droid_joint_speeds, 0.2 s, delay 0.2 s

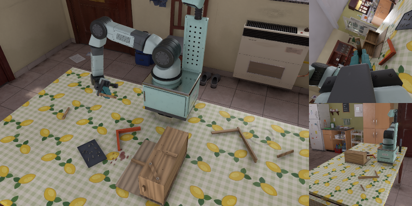R joints 90 73 7 101 43 99 -112, 185 -289 929, 63 76 15, 47 -22 -85, 12. Camera 1009 379 1735, -69 -33 -64, -42 91 -2

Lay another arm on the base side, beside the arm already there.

[0.00, 0.01, 0.01, 0.00, 0.01, 0.02, 0.01, 0.91]
